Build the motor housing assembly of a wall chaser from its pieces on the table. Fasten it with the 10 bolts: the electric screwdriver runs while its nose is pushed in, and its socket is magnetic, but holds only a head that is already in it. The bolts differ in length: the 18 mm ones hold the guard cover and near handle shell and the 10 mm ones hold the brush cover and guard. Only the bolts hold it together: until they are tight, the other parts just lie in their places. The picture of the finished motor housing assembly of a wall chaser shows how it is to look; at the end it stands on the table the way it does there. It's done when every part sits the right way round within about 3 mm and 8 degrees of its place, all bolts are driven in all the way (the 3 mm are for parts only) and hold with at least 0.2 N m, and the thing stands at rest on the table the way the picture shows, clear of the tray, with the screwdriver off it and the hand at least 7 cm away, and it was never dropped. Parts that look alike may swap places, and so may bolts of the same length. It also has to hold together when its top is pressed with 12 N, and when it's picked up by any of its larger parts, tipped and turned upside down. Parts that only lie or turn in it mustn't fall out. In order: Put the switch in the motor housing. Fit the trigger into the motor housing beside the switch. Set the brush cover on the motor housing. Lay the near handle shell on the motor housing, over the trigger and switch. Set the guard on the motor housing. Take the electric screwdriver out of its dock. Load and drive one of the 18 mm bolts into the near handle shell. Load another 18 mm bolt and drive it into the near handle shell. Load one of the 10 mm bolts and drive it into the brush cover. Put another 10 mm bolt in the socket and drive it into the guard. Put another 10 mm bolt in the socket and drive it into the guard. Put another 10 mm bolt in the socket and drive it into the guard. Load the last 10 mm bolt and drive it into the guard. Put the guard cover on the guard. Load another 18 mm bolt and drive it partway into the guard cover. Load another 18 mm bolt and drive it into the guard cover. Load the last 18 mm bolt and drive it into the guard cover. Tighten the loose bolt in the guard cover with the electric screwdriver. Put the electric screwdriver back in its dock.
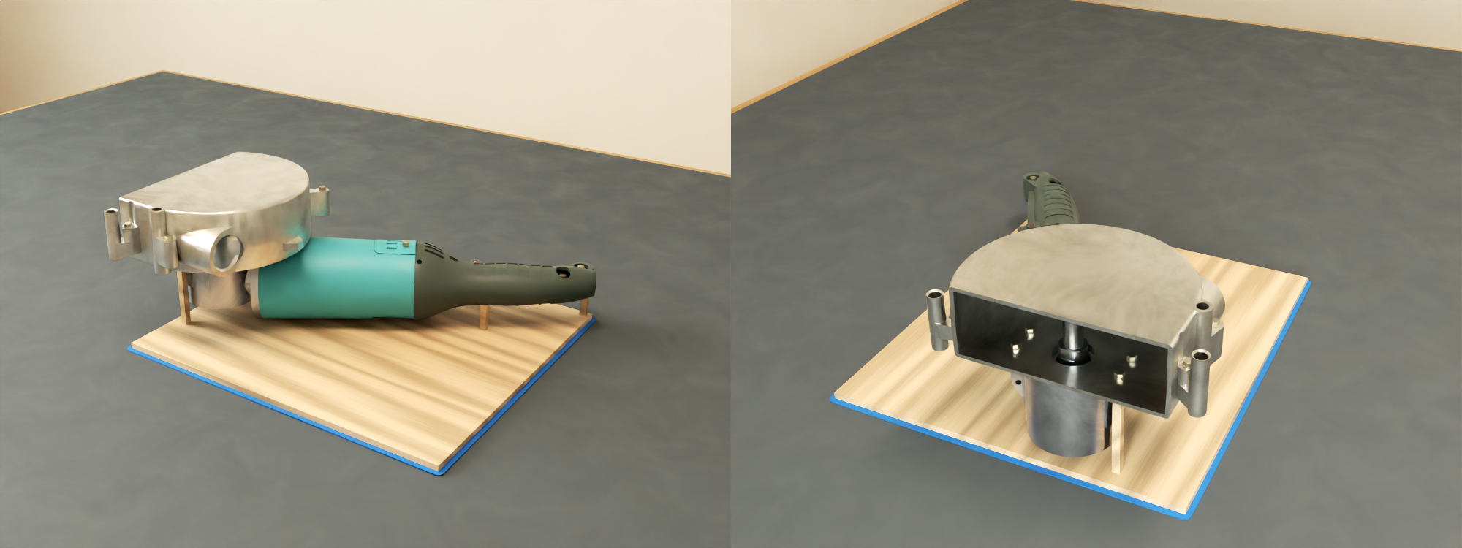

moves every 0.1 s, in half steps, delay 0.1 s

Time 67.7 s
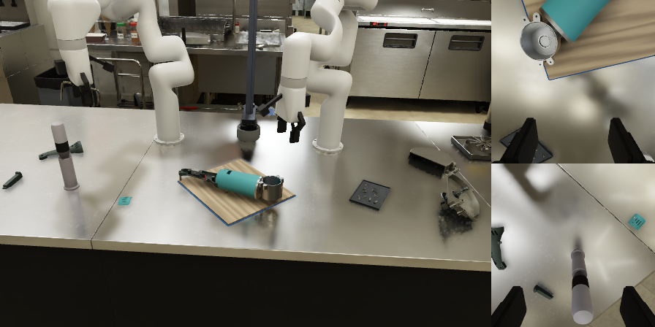C529 R375599524501600500552500415089e395536628 L541617512498600500454499589070e590526603

R463498494500538500500 L601470492501466498500
R461498493500536500500 L601470492501466498500
R460500495500538500500e508490482 L603470493501466498500
R463502494499538502500 L603472493501466498500
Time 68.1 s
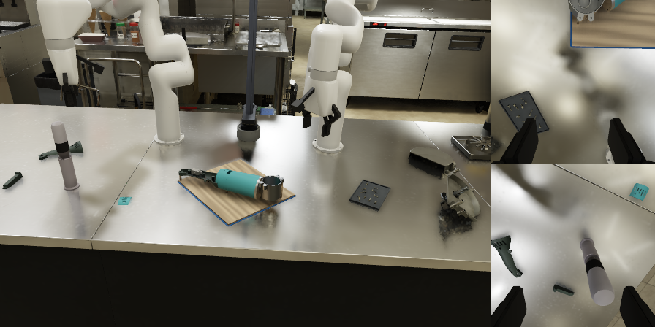C529 R368598522501600500527500404089e398534624 L562611510499600500434499575070e592528611

R463502494499538502500 L598474493501466498500
R464504492500536500500 L585476493501470498500
R460504495500538500500 L571478494501476498500
R461506493500538500500 L552486498501484498500
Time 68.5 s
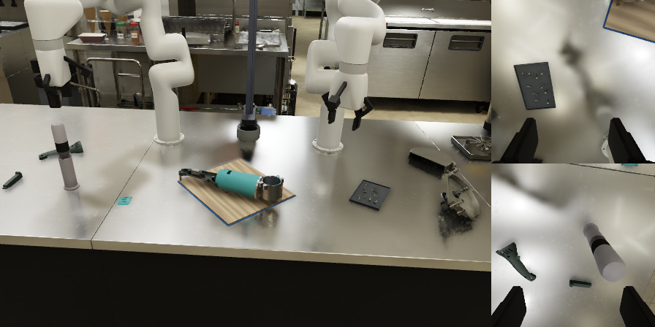C529 R360599521501600500500500400089e401531619 L581606509499600500419500559070e591529614

R461508493500538500500 L531492499501490498500
R463510494500536500500
R465512495499536502500 L503498499
R463514494499538502500
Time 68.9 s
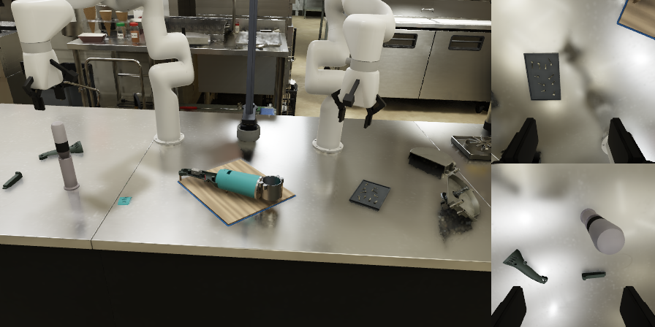C529 R352601520500600500473500404089e405529611 L585605509500600500416500555070e591529615

R463518494500538500500
R461520493500538500500
R463522494500538500500
R463522494499538502500
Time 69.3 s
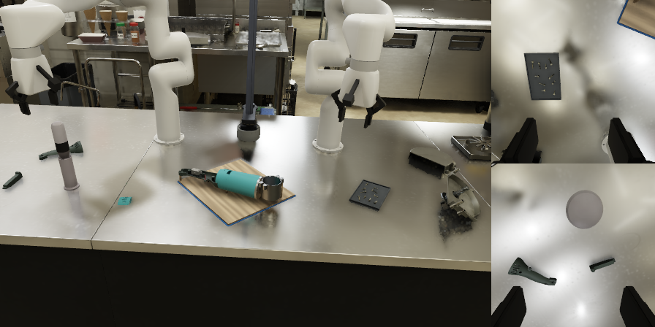C529 R344605519501600501447501415089e412527598 L585605509500600500416500555070e591529615

R462520491499536502500
R461526493499536502500
R460530497500538500500
R460532495500538500500
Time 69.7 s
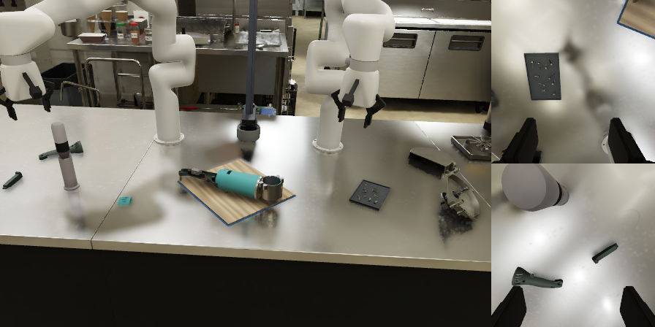C529 R336610517500600501426501433089e423531577 L585605509500600500417500555070e591529615

R464530492498536499500
R461530497497538501500
R460528495499538502500
R464532492499538502500
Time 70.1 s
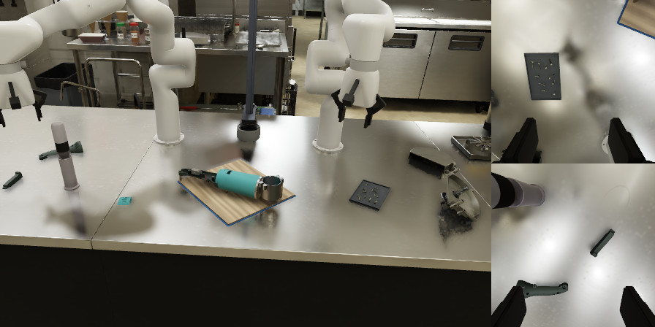C529 R328617516501600501410501456089e420536566 L585605509500600500416500555070e591529615

R461532493499538502500
R460532497499538502500
R464534492500536500500
R463534494500538500500e478536461
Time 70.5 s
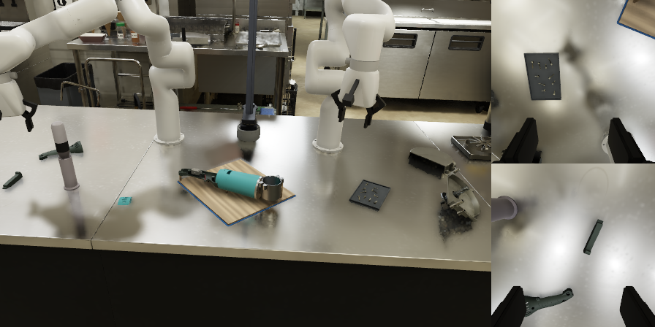C529 R320624514500600501402500481089e416542557 L585605509500600500417500555070e591529615

R465536495500536500500
R469534495497532501500
R473530496497526501500
R481522498499518502500
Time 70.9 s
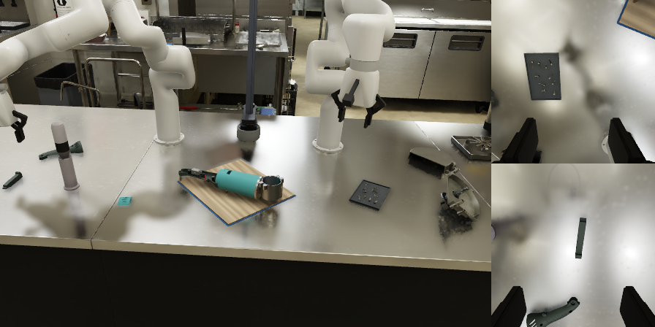C529 R313631514501600500400501505089e411549551 L585605509500600500417500555070e591529615

R488514497500510500500
hold
R497500501499502502500
hold
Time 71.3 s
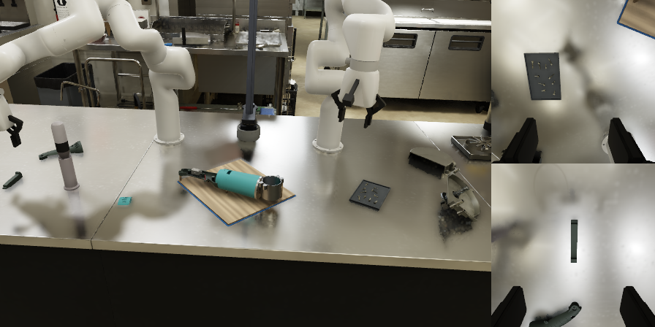C529 R312632513500600500401500510089e410550550 L585605509500600500417500555070e591529615

hold
hold
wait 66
R500502500
R499510497
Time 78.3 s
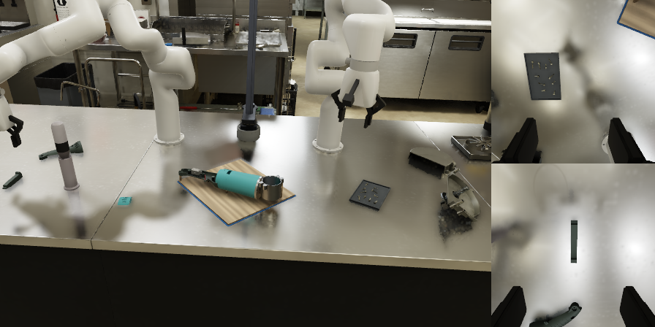C529 R312633513500600500401500510089e410550550 L585605509500600500417500555070e591529615

R498524495500500500460
R499544488500500500460
R498558486500502500460
R499570484500502500460e490536473
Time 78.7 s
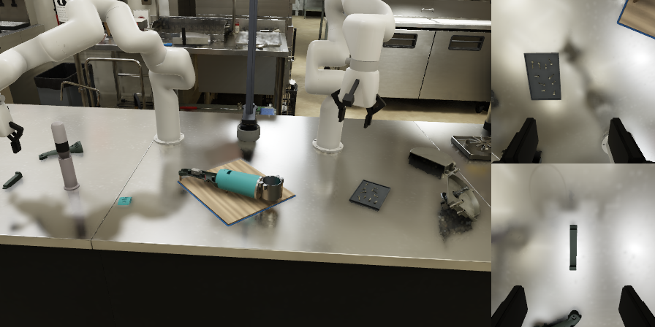C529 R312641511500600500401500511079e409554548 L585605509500600500417500555070e591529615

R496572485500502500463
R499564488
R498548495
R500532496
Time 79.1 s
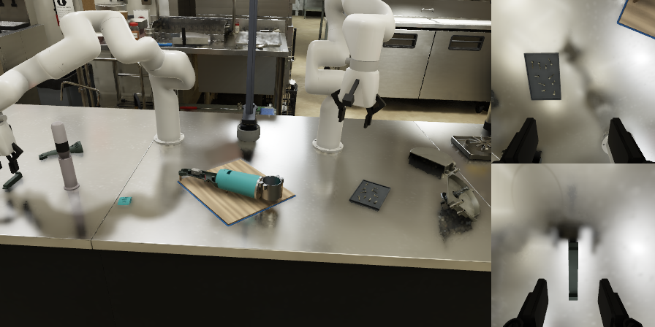C529 R311654509500600501401500511042e406560543 L585605509500600500417500555070e591529615

R500520500
R500508500
hold
hold
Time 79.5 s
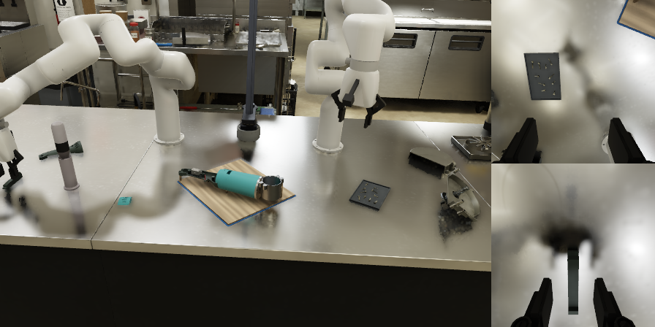C529 R311656509500600500401500511042e406561543 L585605509500600500417500555070e591529615

hold
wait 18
R500502500500500500478
R501504498
R501506498
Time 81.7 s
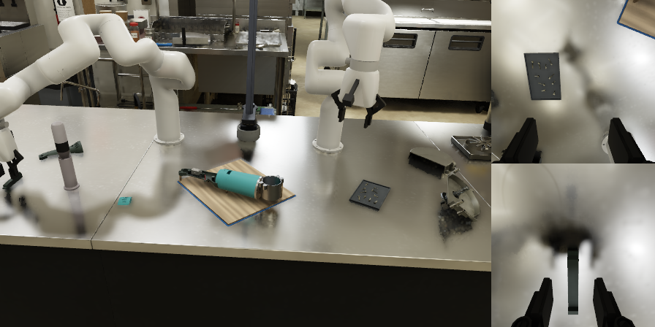C529 R311657509500600500401500511034e406561543 L585605509500600500417500555070e591529615

R500508500
R498510499
R500512500
R501510498
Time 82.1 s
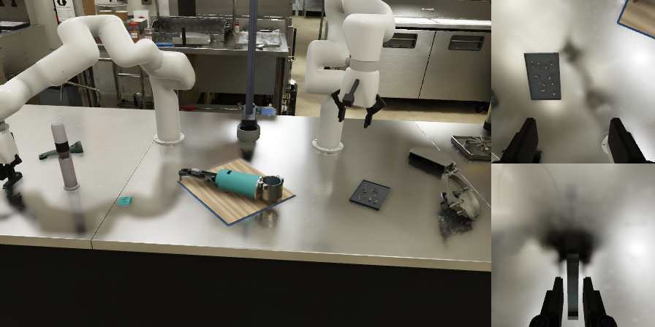C529 R311659508500600500401500511020e405562542 L585605509500600500417500555070e591529615

R499510502
R499512502
R500510500
R500508500
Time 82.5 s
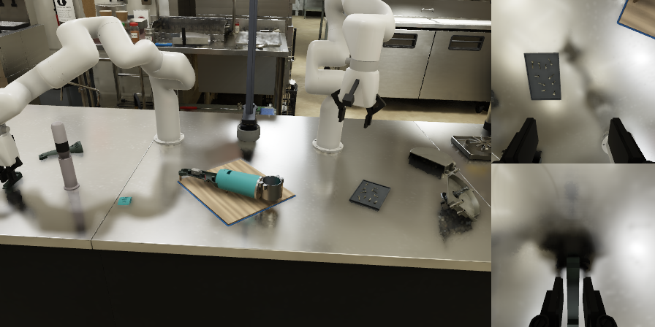C529 R311661508500600500401500511020e405563542 L585605509500600500417500555070e591529615

R500508500
R500508500
R500508500
hold
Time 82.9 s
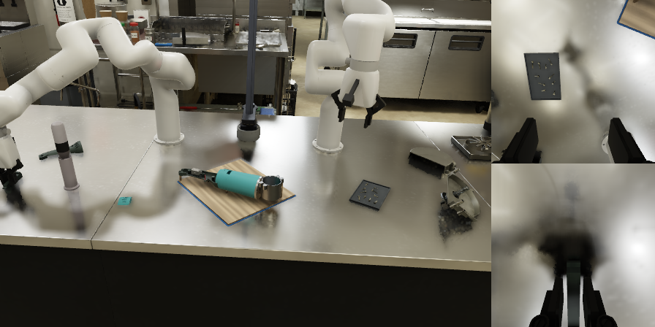C529 R311662508500600500401500511020e405563542 L585605509500600500417500555070e591529615

R500504500
hold
hold
hold
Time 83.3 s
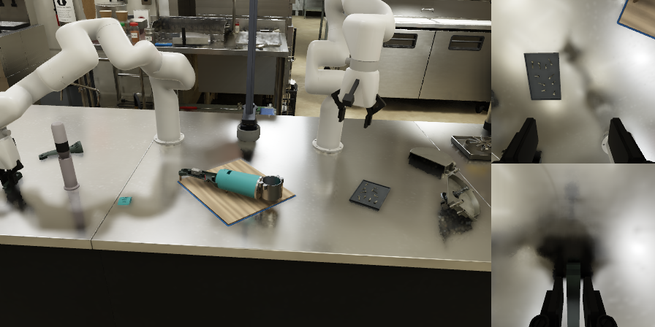C529 R311663508500600500401500511020e405564542 L585605509500600500417500555070e591529615

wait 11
R500500500500500500480
hold
hold
hold
hold
hold
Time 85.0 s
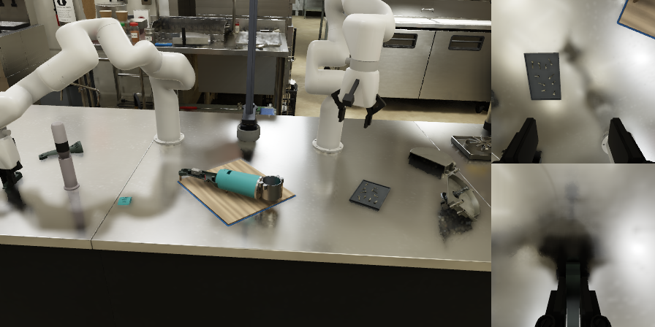C529 R311663508500600500401500511012e405564542 L585605509500600500417500555070e591529615

hold
hold
R500498500
R500494500
R500486500
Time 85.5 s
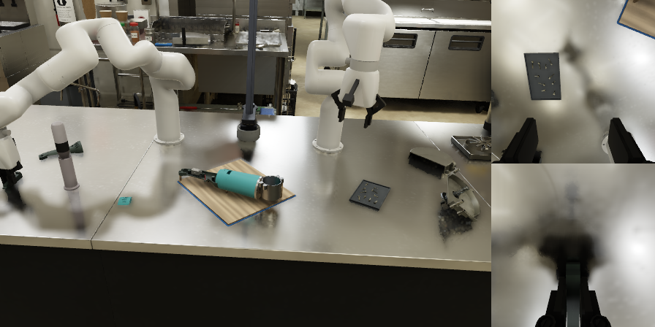C529 R311663508500600500401500511012e405563542 L585605509500600500417500555070e591529615

R500478500
R500472500
R500470500e510492502
R500470500
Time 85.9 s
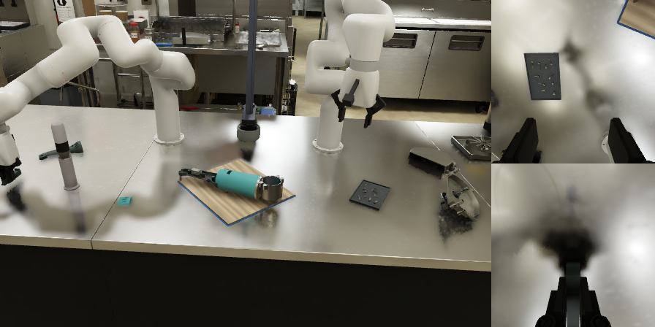C529 R311658508500600500401500512012e406561543 L585605509500600500417500555070e591529615

R501476498
R500480500
R500488500
hold
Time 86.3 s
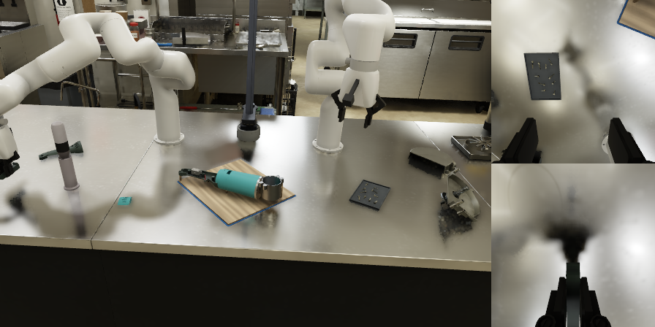C529 R311653508500600500401500511012e407560543 L585605509500600500417500555070e591529615

hold
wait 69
R500498500 L498500499
R503488499 L492502498497504501500
R507474499500504500500 L482504496495508502486
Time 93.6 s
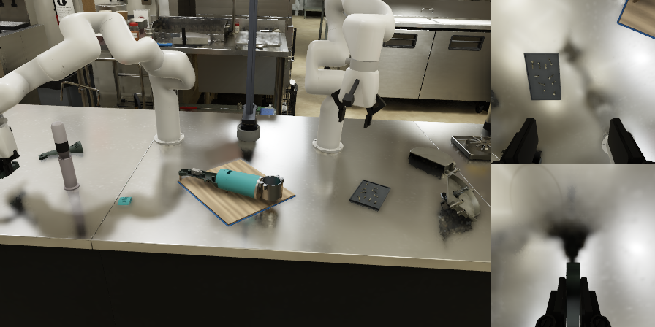C529 R311653508500600500401500511012e407559544 L584605509500600500417500555070e591529615

R517454497501508498500 L469506495493514501500
R524438496503510495500 L458508491492520503500
R532420493504514495500 L446512488488526503500
R538408494505518494500e527470517 L438514486486532502500
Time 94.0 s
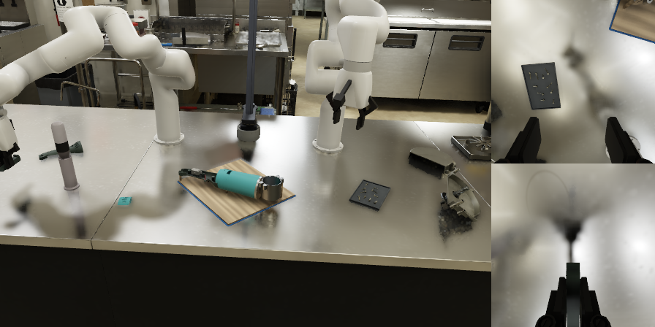C529 R315643508502600501402502517012e411554547 L577606507498600495424502565056e592529615

R546404491505520494500 L433514487484534501500
R550404492506522492500 L430514485484534501500
R553404490506522492500 L429514487484532501500
R553406490507524490500e516480518 L429514487484532501500
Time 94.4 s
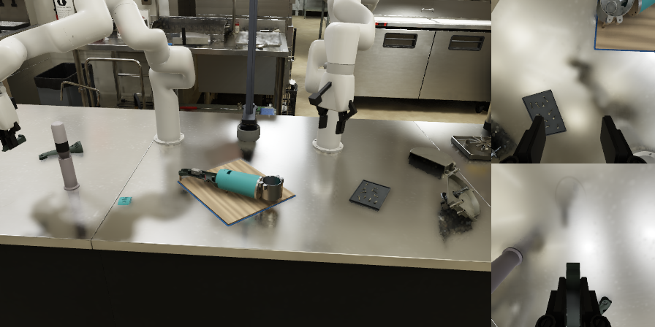C529 R325623506506600504405505532012e416547552 L563609504495599485441509580056e594529614

R555412490507526490500 L433512487482532500500
R559414488509526491500 L433516488483534499500
R561426488509528491500 L433512487481532498500
R570438486511530490500 L432516486482532496500
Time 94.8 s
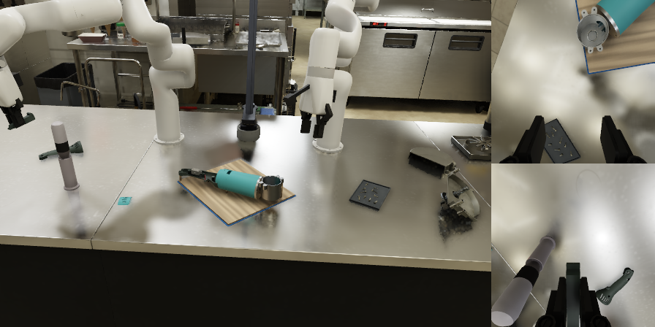C529 R337605504513599506413508549012e419544555 L549612501491596475462520590056e594528611

R571452489511532490500e514498502 L432514486482530496500
R577466485512532488500 L430514485482530496500
R579478486514532489500 L432512486480530495500
R582486485516534490500 L430514485479532493500
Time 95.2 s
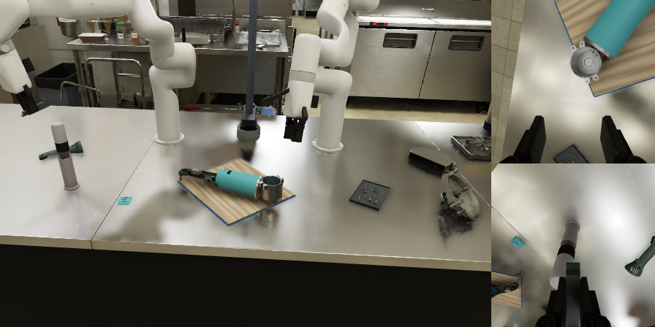C529 R352596501522597510428509568012e423542556 L534615498487593466483532593056e591527605

R580492484515534492500 L432512486479530493500
R578500488515534492500e529502498 L432512484479530493500
R578506490515532492500 L432512484479530493500
R581512487518534491500 L430516485480530491500
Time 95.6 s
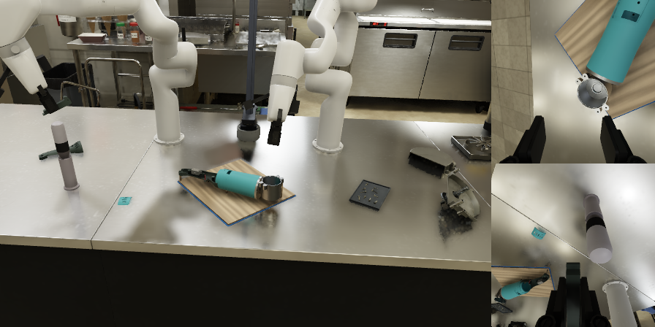C529 R368594499530594514447504585012e430542557 L520618495484588455506546589056e586526597

R577518485519532493500 L433512487480528491500
R579526486519532493500e534510494 L432512486480528491500
R581532487519530493500 L432512486479528488500
R577532487519532493500 L434512485479526488500
